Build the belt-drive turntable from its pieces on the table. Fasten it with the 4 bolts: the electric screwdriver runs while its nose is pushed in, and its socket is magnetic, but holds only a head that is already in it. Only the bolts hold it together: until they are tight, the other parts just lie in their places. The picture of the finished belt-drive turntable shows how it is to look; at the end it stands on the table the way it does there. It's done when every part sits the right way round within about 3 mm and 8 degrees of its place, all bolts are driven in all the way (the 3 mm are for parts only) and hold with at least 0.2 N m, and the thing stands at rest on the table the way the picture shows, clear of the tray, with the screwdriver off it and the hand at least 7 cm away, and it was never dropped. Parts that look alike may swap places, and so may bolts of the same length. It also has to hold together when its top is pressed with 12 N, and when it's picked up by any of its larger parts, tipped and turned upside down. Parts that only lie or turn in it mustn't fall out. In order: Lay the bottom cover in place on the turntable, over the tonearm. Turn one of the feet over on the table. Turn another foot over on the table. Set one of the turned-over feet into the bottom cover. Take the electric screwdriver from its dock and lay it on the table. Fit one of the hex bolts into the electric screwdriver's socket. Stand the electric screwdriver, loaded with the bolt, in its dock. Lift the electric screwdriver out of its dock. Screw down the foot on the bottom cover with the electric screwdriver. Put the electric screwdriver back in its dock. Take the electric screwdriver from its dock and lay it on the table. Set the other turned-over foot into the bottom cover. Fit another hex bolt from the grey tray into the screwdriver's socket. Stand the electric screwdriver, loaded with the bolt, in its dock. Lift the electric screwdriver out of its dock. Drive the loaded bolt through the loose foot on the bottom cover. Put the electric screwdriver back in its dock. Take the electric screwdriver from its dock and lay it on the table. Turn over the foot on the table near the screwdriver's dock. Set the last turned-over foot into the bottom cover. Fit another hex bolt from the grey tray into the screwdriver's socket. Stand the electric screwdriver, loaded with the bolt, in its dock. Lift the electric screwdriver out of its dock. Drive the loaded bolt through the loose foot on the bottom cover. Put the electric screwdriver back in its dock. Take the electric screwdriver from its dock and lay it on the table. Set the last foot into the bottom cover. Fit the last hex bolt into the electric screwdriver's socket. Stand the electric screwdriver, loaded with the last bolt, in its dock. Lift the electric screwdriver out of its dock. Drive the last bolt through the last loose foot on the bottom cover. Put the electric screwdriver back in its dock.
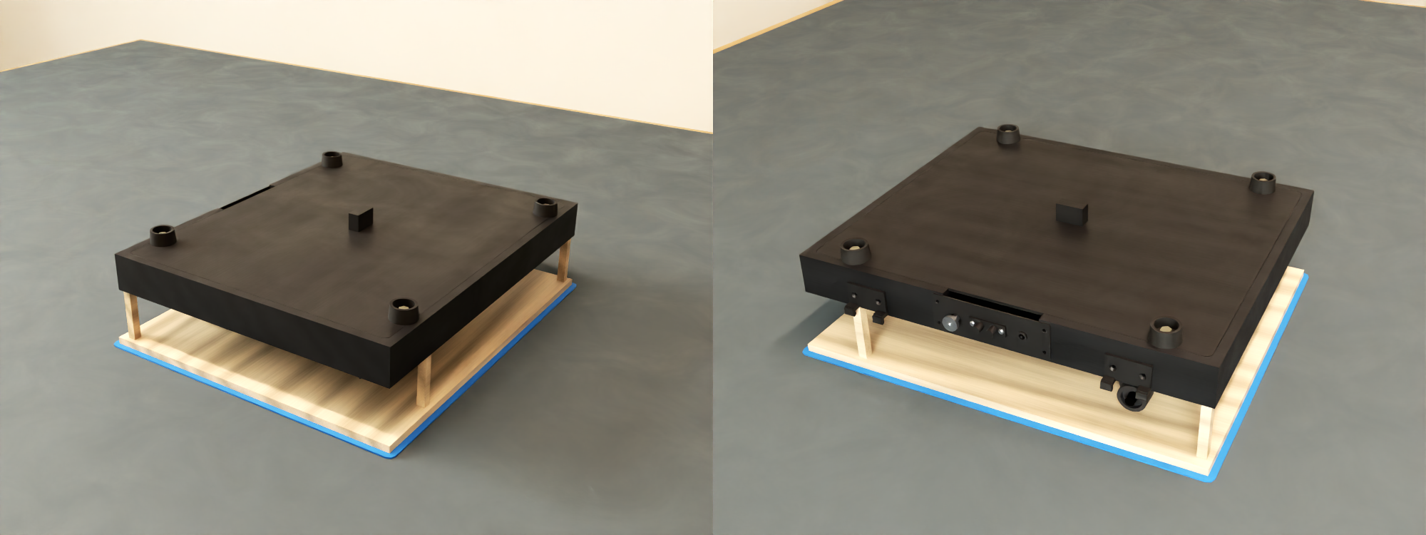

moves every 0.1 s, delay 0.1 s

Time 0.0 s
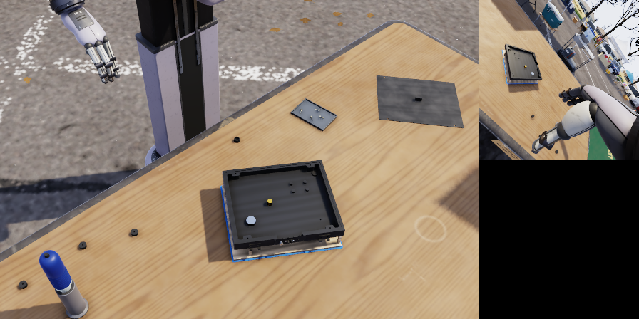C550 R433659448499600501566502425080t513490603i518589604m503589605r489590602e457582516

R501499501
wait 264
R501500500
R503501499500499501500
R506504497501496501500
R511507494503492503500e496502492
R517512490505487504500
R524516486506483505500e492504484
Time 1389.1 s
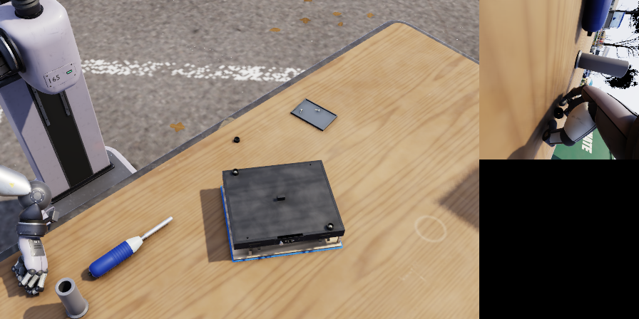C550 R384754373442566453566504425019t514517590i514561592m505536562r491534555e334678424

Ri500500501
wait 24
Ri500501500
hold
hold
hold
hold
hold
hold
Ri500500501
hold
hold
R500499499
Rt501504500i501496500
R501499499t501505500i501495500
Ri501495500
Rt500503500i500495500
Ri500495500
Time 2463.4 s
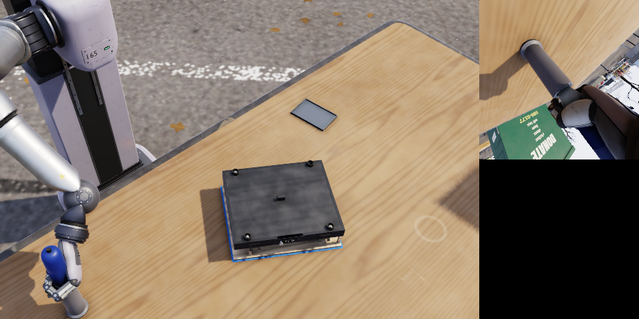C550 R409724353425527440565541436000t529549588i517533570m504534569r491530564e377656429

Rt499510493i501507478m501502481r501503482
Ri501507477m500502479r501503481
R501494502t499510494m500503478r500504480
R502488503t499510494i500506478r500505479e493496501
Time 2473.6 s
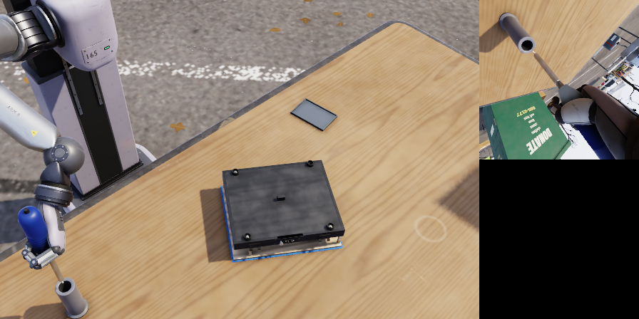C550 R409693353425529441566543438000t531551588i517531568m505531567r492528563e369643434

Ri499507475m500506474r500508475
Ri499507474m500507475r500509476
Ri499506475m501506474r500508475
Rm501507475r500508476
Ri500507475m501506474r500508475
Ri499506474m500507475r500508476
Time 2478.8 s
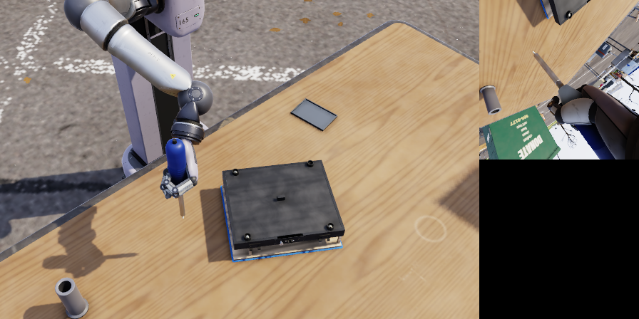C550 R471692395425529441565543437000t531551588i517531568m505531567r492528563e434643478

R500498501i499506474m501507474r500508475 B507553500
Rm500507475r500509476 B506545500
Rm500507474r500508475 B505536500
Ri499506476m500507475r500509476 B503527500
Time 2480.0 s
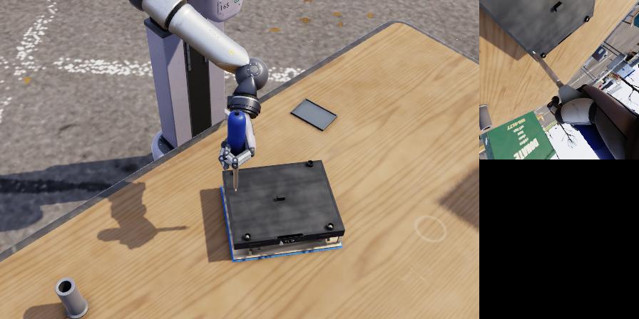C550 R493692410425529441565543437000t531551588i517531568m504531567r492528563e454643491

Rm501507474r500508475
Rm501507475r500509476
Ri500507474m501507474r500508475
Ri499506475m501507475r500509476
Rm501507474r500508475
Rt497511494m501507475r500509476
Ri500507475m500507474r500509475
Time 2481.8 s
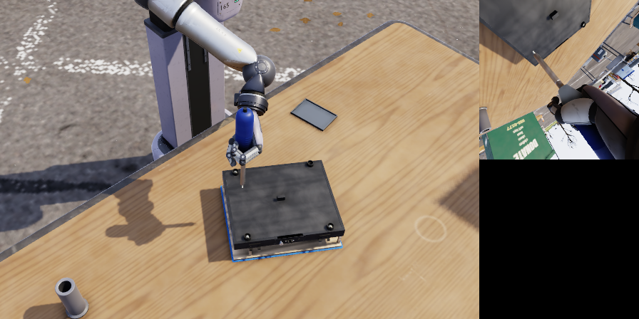C550 R500693414425529441565543438000t531551588i517531568m505531567r492528563e460642492

R559505540502499499500m500507474r500509475
R562506541t498511493m500507475r500509476
R563506541m501507474r500509475
R563506542502500499500m501507475r500509476e550507511
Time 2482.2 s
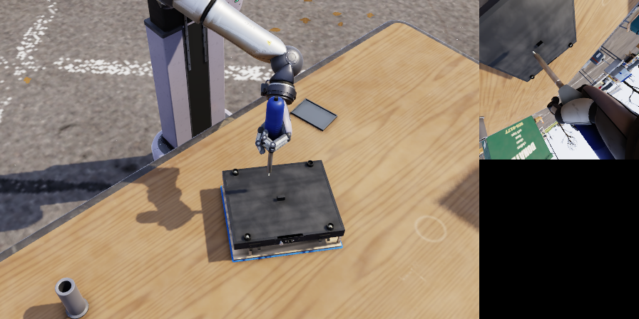C550 R517695425425530441566543439000t531551588i517531568m504531567r492528563e473642493

R561505541m501507474r500509475
R556505538m501507475r500509476
R548506533m501507474r500509475
R540508528501499500500i500506476m501507475r500509476e533513510
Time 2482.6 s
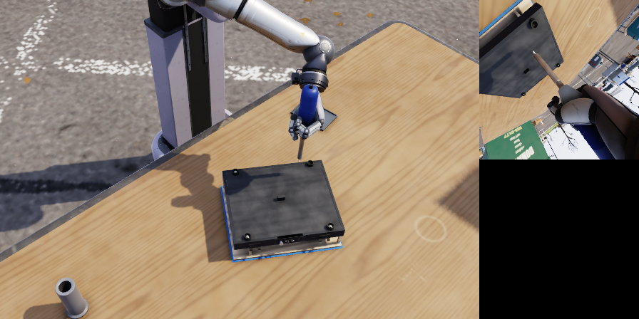C550 R535697436425531441566544439000t531551587i517531568m505531567r492527562e488645498

R528512520i500505475m501507474r500509475
R517514513i500506476m501507475r500509476
R507512507i499505475m501507474r500509475
Ri499506476m501507475r500509476
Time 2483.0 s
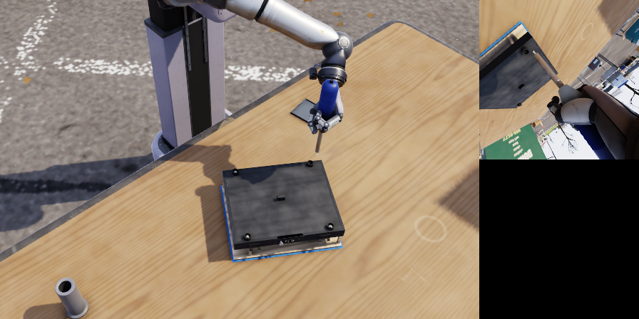C550 R544701442425531441566545440000t531551587i517531568m505530567r492527562e494648499

R500502502i499505475m501507474r500509475
Rm500507475r500509476
Rm500507474r500509475
Rm500507475r500509476
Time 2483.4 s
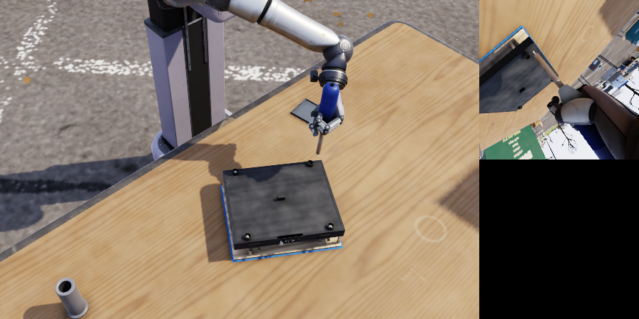C550 R544703443425531441566545440000t531551587i517531568m504530567r492527562e494649499

Rm501507474r500509475
Rm501507475r500509476
Rm501507474r500509475
Rm501507475r500509476
Rm501507474r500509475
Ri500506476m501507475r500509476
Ri500505475m501507474r500509475
Rm501507475r500509476
Rt497511494m501507474r500509475
Ri499506476m501507475r500509476
Ri499506475m501507474r500509475
Ri499506476m501507475r500509476
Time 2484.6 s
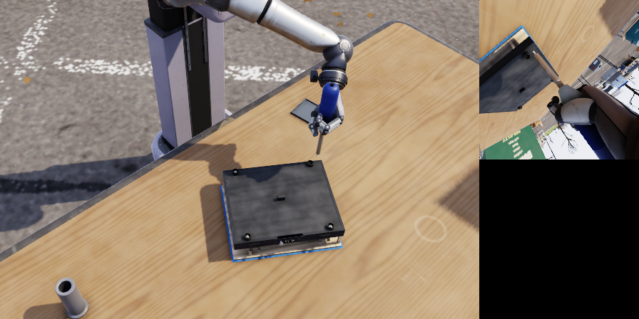C550 R544703442425531441566545440000t531551588i517531568m505530567r492527562e494649499

Ri499505475m501507474r500509475
Ri499506476m500507475r500509476
Ri499505475m500507474r500509475
Ri499506476m501507475r500509476
Ri499505475m501507474r500509475
Rm501507475r500509476
Rm501507474r500509475
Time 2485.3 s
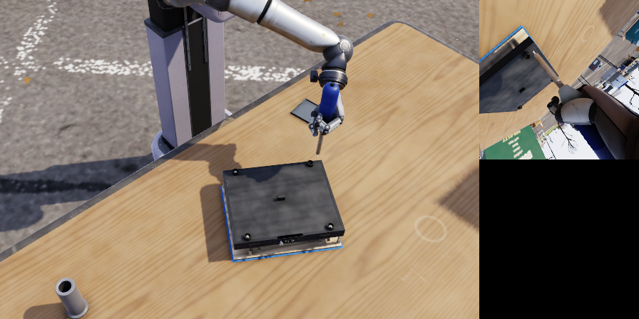C550 R544703442425531441566545440000t531551588i517531568m504530567r492527562e494649499

Ri500506476m501507475r500509476
Ri500505475m501507474r500509475
Ri500506476m501507475r500509476
Ri499505475m501507474r500509475
Ri499506476m501507475r500509476
Ri499505475m501507474r500509475
Ri499506476m501507475r500509476
Ri499505475m501507474r500509475
Rm501507475r500509476
Rm501507474r500509475
Ri500506476m500507475r500509476
Ri500505475m500507474r500509475
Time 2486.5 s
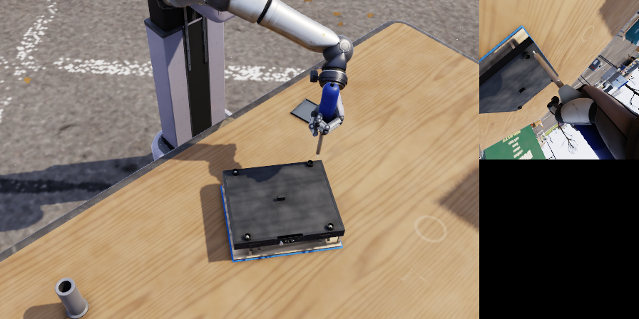C550 R544703442425531441566545440000t531551588i517531568m504530567r492527562e494649499

Ri500506476m501507475r500509476
Ri499505475m501507474r500509475
Ri499506476m501507475r500509476
Ri499505475m501507474r500509475
Rm501507475r500509476
Rm501507474r500509475
Ri500506476m501507475r500509476
Ri500505475m501507474r500509475
Ri500506476m501507475r500509476
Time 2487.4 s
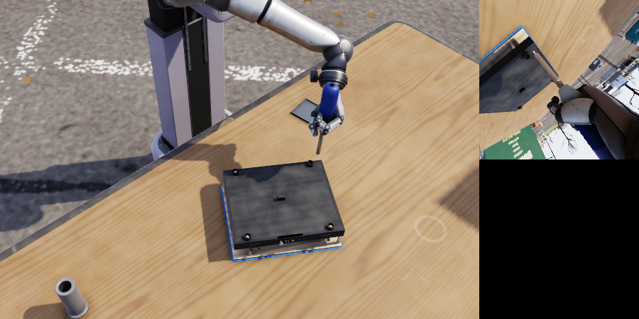C550 R544703442425531441566545440000t531551588i517531568m505530567r492527562e494649499

Ri499505475m501507474r500509475
Ri499506476m501507475r500509476
Ri499505475m501507474r500509475
Ri499506476m501507475r500509476
Ri499505475m501507474r500509475
Rm500507475r500509476
Rm501507474r500509475
Ri500506476m501507475r500509476
Ri500505475m501507474r500509475
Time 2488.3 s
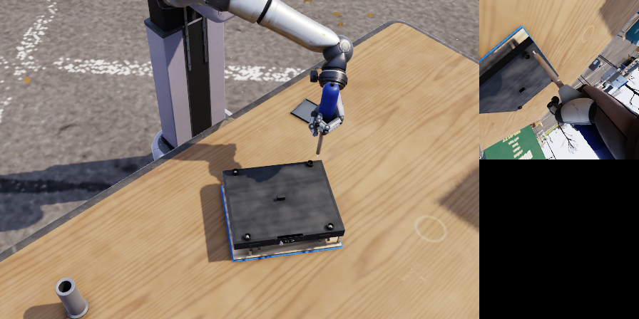C550 R544703442425531441566545440000t531551588i517531568m505530567r492527562e494649499

Ri500506476m501507475r500509476
Ri499505475m501507474r500509475
Ri499506476m501507475r500509476
Ri499505475m501507474r500509475
Rt498511493i499506476m501507475r500509476
Ri499505475m501507474r500509475
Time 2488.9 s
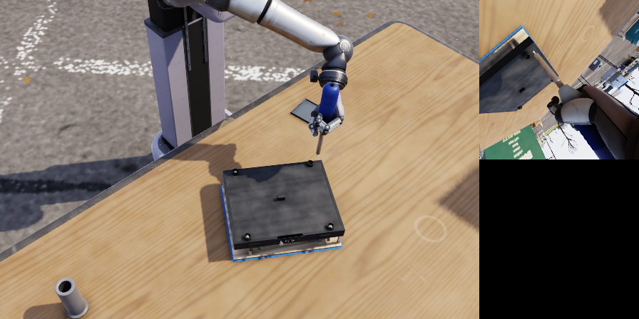C550 R544703442425531441566545440000t532551588i517531568m505530567r492527562e494649499

Ri500506476m501507475r500509476
Ri500505475m501507474r500509475
Ri500506476m500507475r500509476
Ri499505475m500507474r500509475
Ri499506476m501507475r500509476
Ri499506475m501507474r500509475
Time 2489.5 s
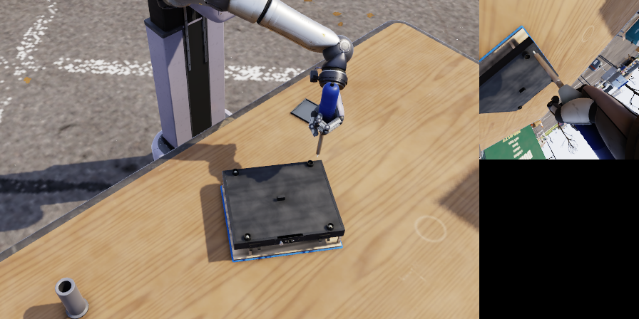C550 R544703442425531441566545440000t532551587i517531568m504530567r492527562e494649499

Rt497511494m501507475r500509476
Rm501507474r500509475
Rm501507475r500509476
Rm501507474r500509475
Rm501507475r500509476
Rm501507474r500509475
Ri500506476m501507475r500509476
Ri500505475m501507474r500509475
Ri500506476m501507475r500509476
Ri499505475m501507474r500509475
Ri499506476m501507475r500509476
Ri499505475m501507474r500509475
Ri499506476m501507475r500509476
Ri499505475m501507474r500509475
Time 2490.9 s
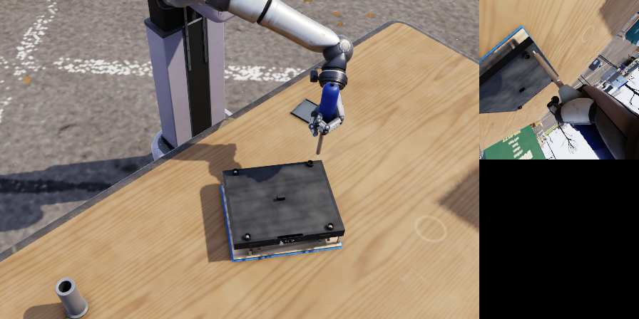C550 R544703442425531441566545440000t532551588i517531568m504530567r492527562e494649499

Ri500506476m500507475r500509476
Ri500505475m500507474r500509475
Ri500506476m501507475r500509476
Rt496511493i499505475m501507474r500509475
Ri499506476m501507475r500509476
Ri499506475m501507474r500509475
Rt497511494m501507475r500509476
Rm501507474r500509475
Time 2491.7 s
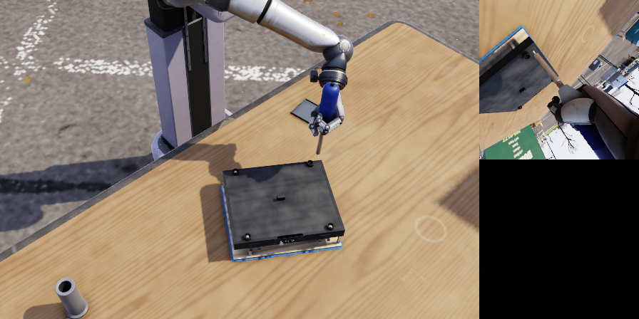C550 R544703442425531441566545440000t531551588i517531568m504530567r492527562e494649499

Ri500506476m501507475r500509476
Ri500505475m501507474r500509475
Ri500506476m501507475r500509476
Ri499505475m501507474r500509475
Ri499506476m501507475r500509476
Ri499505475m501507474r500509475
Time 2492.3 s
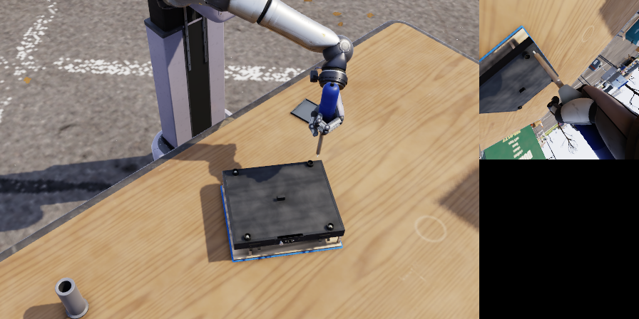C550 R544703442425531441566545440000t531551588i517531568m505530567r492527562e494649499

Rm501507475r500509476
Rm501507474r500509475
Ri500506476m501507475r500509476
Ri500505475m501507474r500509475
Ri500506476m501507475r500509476
Ri499505475m501507474r500509475
Ri499506476m501507475r500509476
Ri499506475m501507474r500509475
Rm501507475r500509476
Rm501507474r500509475
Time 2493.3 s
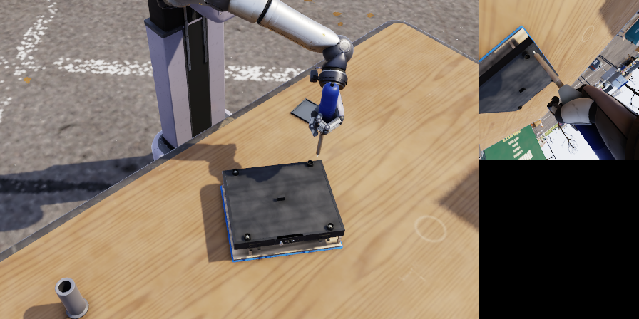C550 R544703442425531441566545440000t531551588i517531568m505530567r492527562e494649499

Rt498511493i500506476m501507475r500509476
Ri500505475m501507474r500509475
Ri500506476m501507475r500509476
Ri499505475m501507474r500509475
Ri499506476m501507475r500509476
Ri499506475m501507474r500509475
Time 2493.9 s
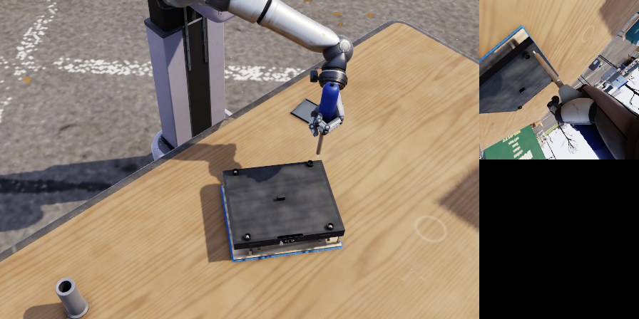C550 R544703442425531441566545440000t532551587i517531568m505530567r492527562e494649499

Rm501507475r500509476
Rm501507474r500509475
Ri500506476m501507475r500509476
Ri500505475m501507474r500509475
Ri500506476m501507475r500509476
Ri499505475m501507474r500509475
Ri499506476m501507475r500509476
Ri499506475m501507474r500509475
Rm501507475r500509476
Rt497511494m501507474r500509475
Ri500506476m501507475r500509476
Ri500505475m501507474r500509475
Ri500506476m501507475r500509476
Ri499506475m501507474r500509475
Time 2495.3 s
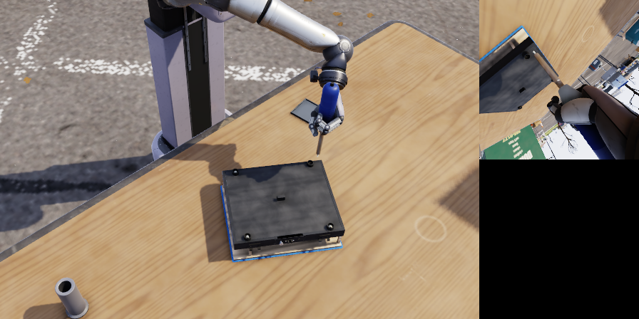C550 R544703442425531441566545440000t532551588i517531568m504530567r492527562e494649499

Ri499506476m500507475r500509476
Ri499506475m501507474r500509475
Rm501507475r500509476
Rm501507474r500509475
Ri500506476m501507475r500509476
Rt496511494i500505475m501507474r500509475
Ri500506476m501507475r500509476
Ri499506475m501507474r500509475
Ri499506476m501507475r500509476
Ri499506475m501507474r500509475
Ri500506476m501507475r500509476
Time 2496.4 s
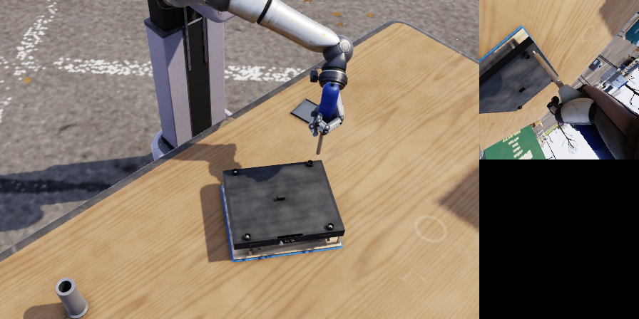C550 R544703442425531441566545440000t531551588i517531568m504530567r492527562e494649499

Ri500505475m501507474r500509475
Ri500506476m501507475r500509476
Ri499505475m501507474r500509475
Rt497511493i499506476m501507475r500509476
Ri499506475m501507474r500509475
Rm501507475r500509476
Rm501507474r500509475
Ri500506476m501507475r500509476 B500497500
Ri500505475m501507474r500509475 B499490500
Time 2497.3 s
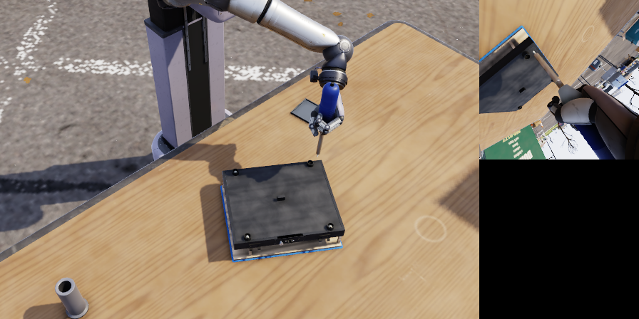C550 R544703442425531441566545440000t531551587i517531568m504530567r492527562e494649499

Ri500506476m501507475r500509476 B498484500
Ri499505475m501507474r500509475 B497486500
Ri499506476m501507475r500509476
Ri499505475m501507474r500509475
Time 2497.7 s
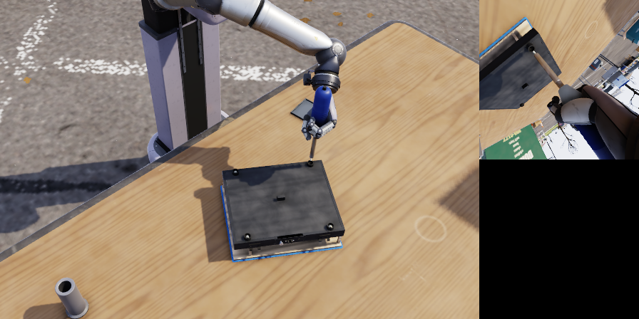C550 R539703439426531441566545440000t531551587i517531568m504530567r492527562e490649496

Rt498511494i500506476m501507475r500509476
Ri500505475m501507474r500509475
Ri500506476m501507475r500509476
Ri499505475m501507474r500509475
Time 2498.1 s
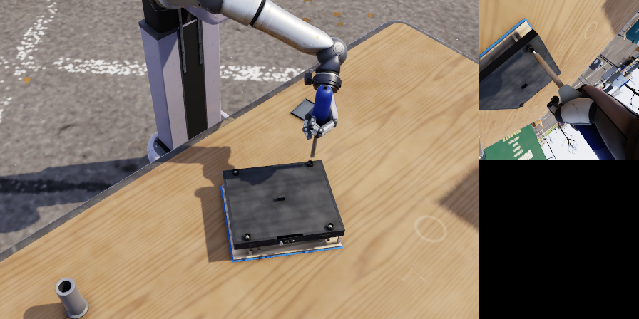C550 R540703440425531441566545440000t532551588i517531568m505530567r492527562e490649497

Ri499506476m501507475r500509476
Ri499506475m501507474r500509475
Rm501507475r500509476
Rm501507474r500509475
Ri500506476m501507475r500509476
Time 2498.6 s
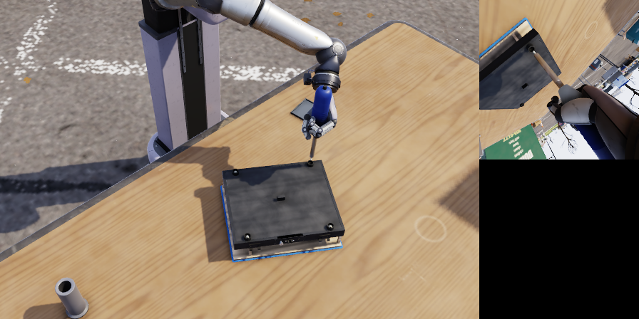C550 R540703440425531441566545440000t532551588i517531568m505530567r492527562e490649497

Ri500505475m501507474r500509475
Ri500506476m501507475r500509476
Ri499506475m501507474r500509475
Ri499506476m501507475r500509476
Ri499506475m501507474r500509475
Ri500506476m501507475r500509476
Ri500505475m501507474r500509475
R500500502i500506476m501507475r500509476
R500503502i499506475m501507474r500509475
R500506502t496511493i499506476m501507475r500509476e500508500
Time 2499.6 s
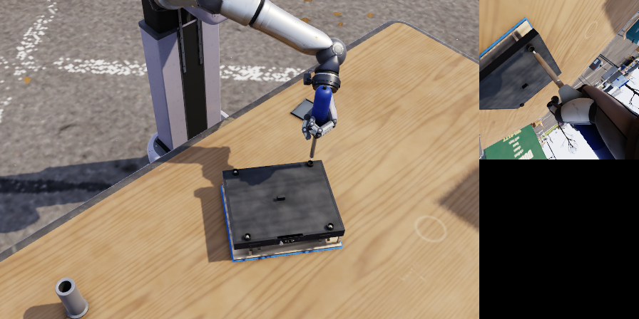C550 R540703440425531441566545440000t532551588i517531568m505530567r492527562e490649497

Ri499506475m501507474r500509475
Ri500506476m501507475r500509476
Ri500505475m501507474r500509475
Ri500506476m501507475r500509476
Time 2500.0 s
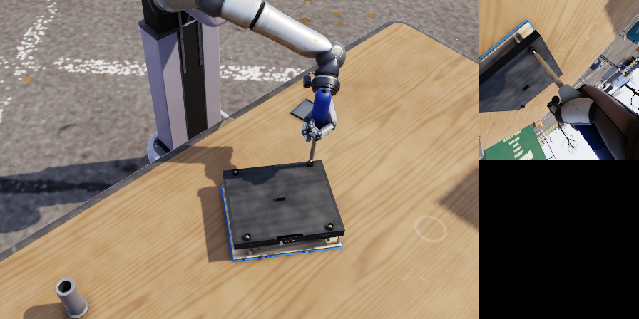C550 R540705440425531441566545440000t531551587i517531568m505530567r492527562e490651497

Ri499506475m501507474r500509475
Ri499506476m501507475r500509476
Ri499506475m501507474r500509475
Ri500506476m501507475r500509476
Ri500505475m501507474r500509475
Ri500506476m501507475r500509476
Ri499506475m501507474r500509475
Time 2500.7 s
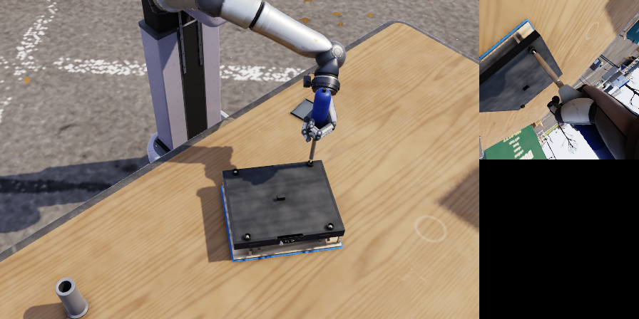C550 R540705440425531441566545440000t531551587i517531568m505530567r492527562e490651497

Ri499506476m501507475r500509476
Ri499506475m501507474r500509475
Ri500506476m501507475r500509476
Ri500505475m501507474r500509475
Ri500506476m501507475r500509476
Ri499506475m501507474r500509475
Ri499506476m501507475r500509476
Rt497510494i499506475m501507474r500509475
Ri500506476m501507475r500509476
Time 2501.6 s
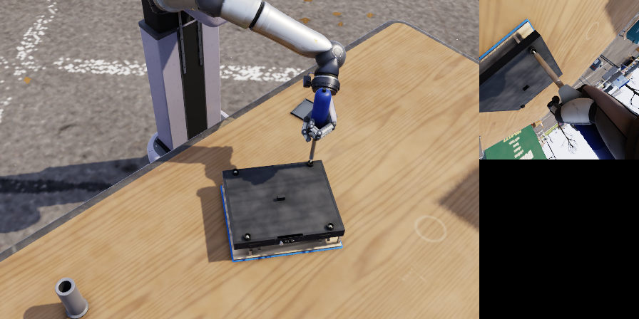C550 R540705440425531441566545440000t531551587i517531568m505530567r492527562e490651497

Ri500505475m501507474r500509475
Ri500506476m501507475r500509476
Ri500506475m501507474r500509475
Rm501507475r500509476
Rm501507474r500509475
Ri499506476m501507475r500509476
Ri499506475m501507474r500509475
Ri499506476m501507475r500509476
Ri499506475m501507474r500509475
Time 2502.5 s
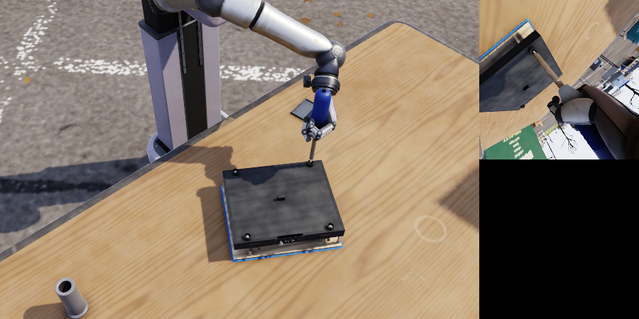C550 R540705440425531441566545440000t531551587i517531568m505530567r492527562e490651497

Ri500506476m501507475r500509476
Ri500505475m501507474r500509475
Ri500506476m501507475r500509476
Rt498510494i499506475m501507474r500509475
Rm501508475r500509476
Rm501507474r500509475
Ri500506476m501508475r500509476
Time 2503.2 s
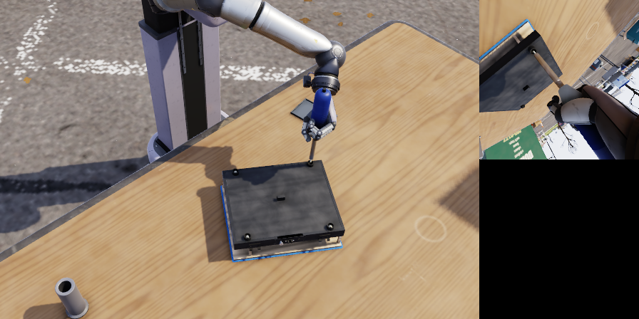C550 R540705440425531441566545440000t532551587i517531568m505530567r492527562e490651497

Ri500506475m501507474r500509475
Ri500506476m501508475r500509476
Ri500506475m501507474r500509475
Rm501508475r500509476
Rm501507474r500509475
Ri499506476m501508475r500509476
Rt497510495i499506475m501507474r500509475
Ri499506476m501508475r500509476
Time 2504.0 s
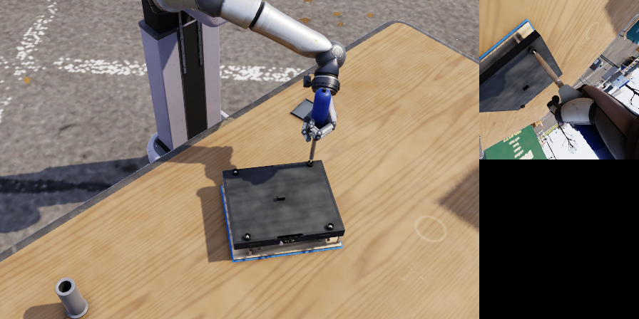C550 R540705440425531441566545440000t532551587i517531568m505530567r492527562e490651497

Ri499506475m501507474r500509475
Rt496511494i500506476m501508475r500509476
Ri500506475m501507474r500509475
Ri500506476m501508475r500509476
Ri499506475m501507474r500509475
Ri499506476m501508475r500509476
Ri499506475m501507474r500509475
Ri500506476m500508475r500509476
Ri500506475m501507474r500509475
Ri500506476m501508475r500509476
Ri499506475m501507474r500509475
Rm501508475r500509476
Rm501507474r500509475
Ri500506476m501508475r500509476
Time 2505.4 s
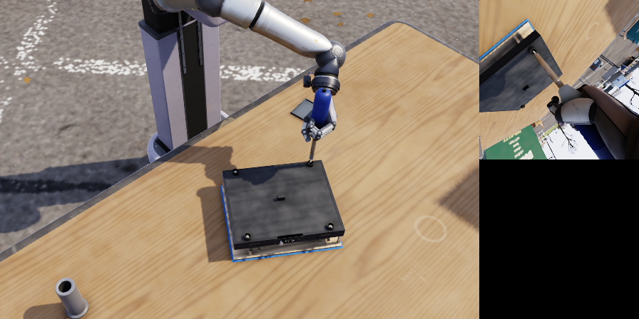C550 R540705440425531441566545440000t532551588i517531568m504530567r492527562e490651497

Ri500506475m501507474r500509475
Ri500506476m501508475r500509476
Ri500506475m501507474r500509475
Ri500506476m501508475r500509476
Ri499506475m501507474r500509475
Ri499506476m501508475r500509476
Ri499506475m501507474r500509475
Ri500506476m501508475r500509476
Ri500506475m501507474r500509475
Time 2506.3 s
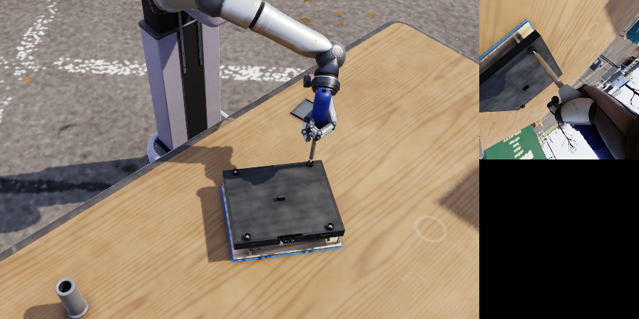C550 R540705440425531441566545440000t532551588i517531568m504530567r492527562e490651497

Ri500506476m501508475r500509476
Ri500506475m501507474r500509475
Ri500506476m501508475r500509476
Ri499506475m501507474r500509475
Ri499506476m501508475r500509476
Ri499506475m501507474r500509475
Ri500506476m501508475r500509476
Ri500506475m501507474r500509475
Ri500506476m501508475r500509476
Ri500506475m501507474r500509475
Ri500506476m501508475r500509476
Ri499506475m501507474r500509475
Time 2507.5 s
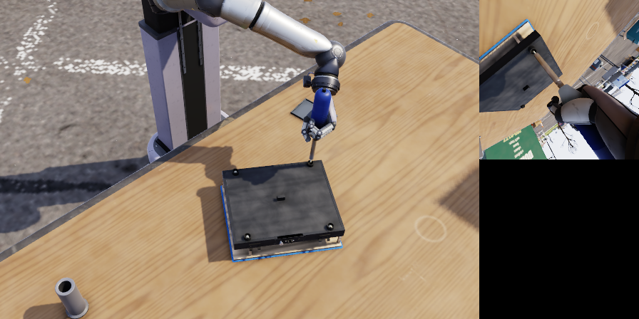C550 R540705440425531441566545440000t532551588i517531568m504530567r492527562e490651497

Rt497511494i499506476m501508475r500509476
Ri499506475m501507474r500509475
Ri500506476m501508475r500509476
Ri500506475m501507474r500509475
Ri500506476m501508475r500509476
Rt497511493i500506475m501507474r500509475
Ri500506476m501508475r500509476
Ri499506475m501507474r500509475
Ri499506476m501508475r500509476
Ri499506475m501507474r500509475
Ri500506476m501508475r500509476
Ri500506475m501507474r500509475
Ri500506476m501508475r500509476
Ri500506475m501507474r500509475
